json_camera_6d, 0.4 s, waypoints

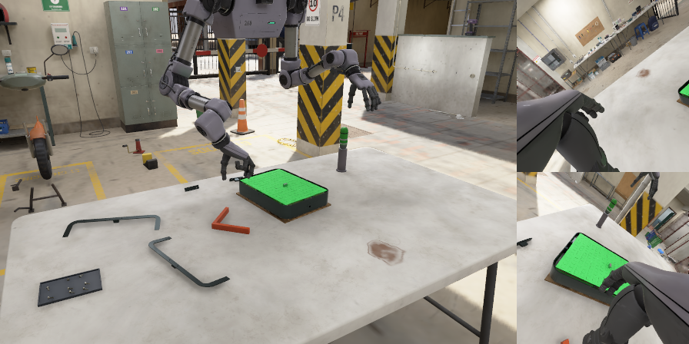R -81 12 1345, -4 94 34, 92 -10 38, 70, tips 16 5 125, 24 87 126, 5 91 126, -11 41 62, -27 38 56. L 421 -271 1560, 4 96 29, -49 -23 84, 96, tips 15 13 122, 26 -106 124, 5 -106 125, -16 -106 122, -40 -102 103. Base. Camera 641, -1 -93 -37
{"right": {"position": [-0.081, 0.012, 1.345], "rotation": [-0.393, -0.331, 0.858, 0.919, -0.101, 0.382], "gripper": 0.070, "thumb": [0.016, 0.005, 0.125], "index": [0.024, 0.087, 0.126], "middle": [0.005, 0.091, 0.126], "ring": [-0.011, 0.041, 0.062], "little": [-0.027, 0.038, 0.056]}, "left": {"position": [0.421, -0.271, 1.560], "rotation": [-0.873, 0.179, -0.454, -0.486, -0.234, 0.842], "gripper": 0.096, "thumb": [0.015, 0.013, 0.122], "index": [0.026, -0.106, 0.124], "middle": [0.005, -0.106, 0.125], "ring": [-0.016, -0.106, 0.122], "little": [-0.040, -0.102, 0.103]}, "base": [0.000, 0.000, 0.000]}

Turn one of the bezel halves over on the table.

{"right": {"position": [-0.081, 0.011, 1.345], "rotation": [-0.393, -0.332, 0.858, 0.919, -0.102, 0.381], "gripper": 0.068, "thumb": [0.016, 0.006, 0.125], "index": [0.024, 0.087, 0.126], "middle": [0.005, 0.091, 0.126], "ring": [-0.011, 0.041, 0.062], "little": [-0.027, 0.038, 0.056]}, "left": {"position": [0.421, -0.271, 1.560], "rotation": [-0.873, 0.180, -0.454, -0.486, -0.235, 0.842], "gripper": 0.096, "thumb": [0.015, 0.013, 0.122], "index": [0.026, -0.106, 0.124], "middle": [0.005, -0.106, 0.125], "ring": [-0.016, -0.106, 0.122], "little": [-0.039, -0.102, 0.104]}, "base": [0.024, -0.110, 0.077]}
